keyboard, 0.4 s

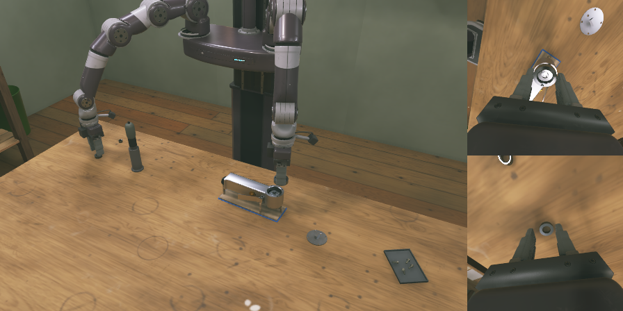R -563 827 1266, 0 100 0, 70 0 -72, 42. L 141 716 934, 1 100 -1, -15 0 -99, 45. Base. Camera 861, -1 56 83, 100 1 0

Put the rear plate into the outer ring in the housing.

L> a16 f17 s2 i1 e14 x10
